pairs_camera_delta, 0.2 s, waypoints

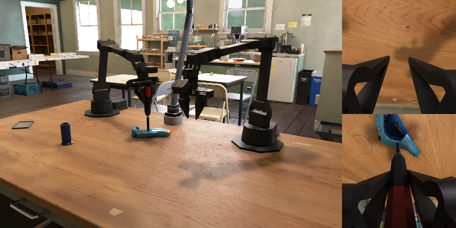R -105 -56 1270, 24 97 -6, 79 -16 59, 28. L 76 7 1031, -1 97 26, 84 15 -52, 34. Camera 450, 0 -96 -26

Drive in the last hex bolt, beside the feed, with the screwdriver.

R: position x=+0 y=-1 z=+0 rotation rx=+0.1 ry=+0.5 rz=+0.1 grip=-10 | L: position x=+0 y=+0 z=+0 rotation rx=+0.3 ry=+0.2 rz=-0.6
